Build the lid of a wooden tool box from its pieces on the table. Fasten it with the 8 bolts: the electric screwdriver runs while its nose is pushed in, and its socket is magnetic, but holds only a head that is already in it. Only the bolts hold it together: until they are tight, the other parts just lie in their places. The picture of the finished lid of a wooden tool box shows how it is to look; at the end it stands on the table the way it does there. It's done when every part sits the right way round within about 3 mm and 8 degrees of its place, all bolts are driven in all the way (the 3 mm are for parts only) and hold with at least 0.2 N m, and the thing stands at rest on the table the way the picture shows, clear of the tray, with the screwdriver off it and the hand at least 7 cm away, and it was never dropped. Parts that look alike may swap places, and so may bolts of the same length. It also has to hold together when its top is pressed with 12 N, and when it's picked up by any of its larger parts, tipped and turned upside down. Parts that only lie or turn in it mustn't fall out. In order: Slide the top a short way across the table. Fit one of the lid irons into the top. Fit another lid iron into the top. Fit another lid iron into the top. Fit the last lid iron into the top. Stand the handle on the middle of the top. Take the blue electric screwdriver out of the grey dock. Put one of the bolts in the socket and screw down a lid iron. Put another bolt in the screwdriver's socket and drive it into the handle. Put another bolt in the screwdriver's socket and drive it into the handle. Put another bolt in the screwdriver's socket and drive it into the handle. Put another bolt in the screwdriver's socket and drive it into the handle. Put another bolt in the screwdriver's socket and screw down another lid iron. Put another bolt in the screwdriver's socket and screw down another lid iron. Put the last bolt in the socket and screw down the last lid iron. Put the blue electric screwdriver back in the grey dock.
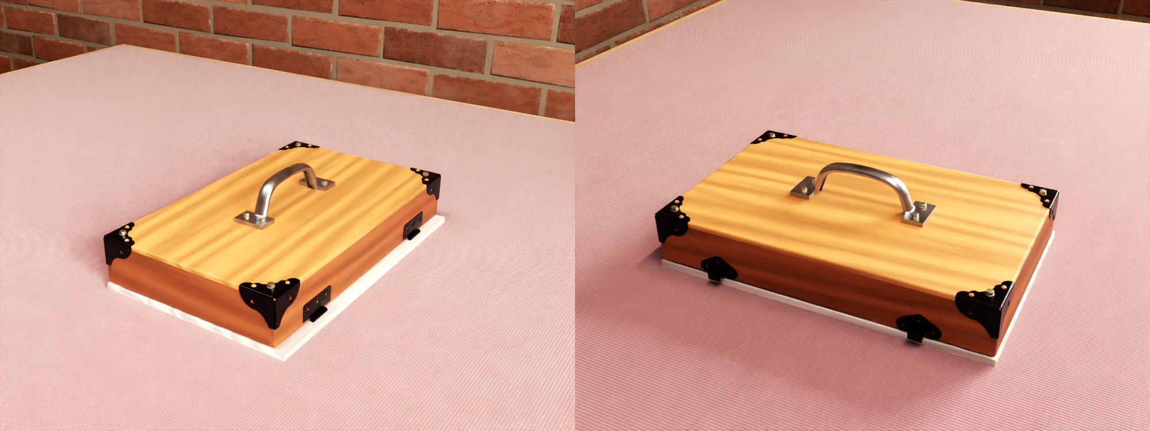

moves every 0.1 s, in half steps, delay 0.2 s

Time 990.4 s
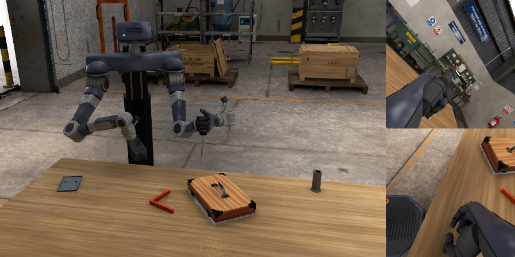C520 R418715718466591522587539470003t518533606i518560608m507543574r490540566l479539560e340680730 L492644675401489489487513598000t564404580i522465571m505466572r489468571l471455576e482686748

R442506523473478503500 L463480502
R439506518475476501500e433482542 L465482501500502500500
R434506511476472500500 L465482501501504501500
R429506504479470500500 L463480502500504503500
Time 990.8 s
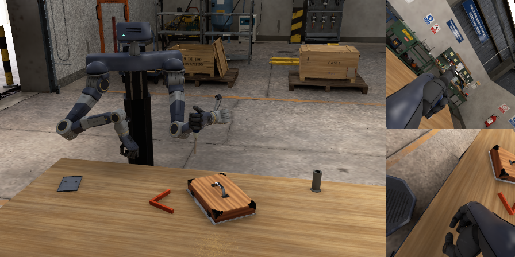C520 R407717722463593499590536476003t518533606i518560608m507543574r490540566l479539560e326678739 L485641675401488490489513599000t564404580i522465571m505466572r489468571l471455576e478687748

R428504500482470500500 L462480501
R426504496483468498500 L463480502500504500500
R426504493486468498500 L466480502
R430504486493468499500 L469480502500502500500
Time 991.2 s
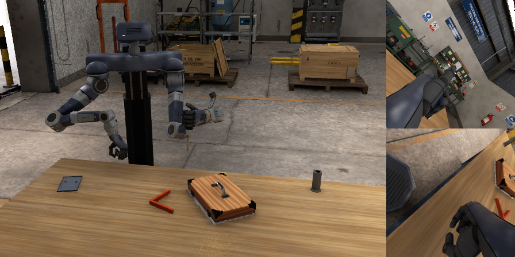C520 R392718721467591476594532492003t518533606i518560608m507543574r490540566l479539560e308667754 L477637675401486493491512599000t564404580i522465571m505466572r489468571l471455576e475688748

R432504477500466500500 L469484502499502501500
R434502468504464498500 L469484502499504501500
R436502464507464498500 L469484502
R437500463508464500500 L472482502500502500500
